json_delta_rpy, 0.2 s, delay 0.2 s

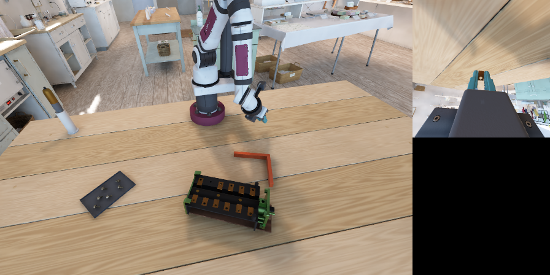R 179 201 69, -41 53 -74, -80 -60 1, 13. Camera 762 -117 539, -74 10 -66, 17 98 -4

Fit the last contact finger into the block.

{"arm": {"position": {"x": 21.0, "y": -37.5, "z": 7.0}, "rotation": {"roll": -7.6, "pitch": -5.8, "yaw": 2.5}, "grip": 0.11}}
